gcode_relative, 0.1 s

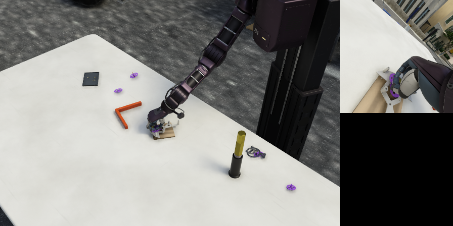R 568 -5 25, 7 -2 -100, 99 -11 7, 0, tips 15 33 90, 16 45 91, 6 38 52, -8 36 47, -18 35 43. Base. Camera 891 1119 1164, -25 -71 -66, -95 33 1

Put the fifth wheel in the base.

G4 P0
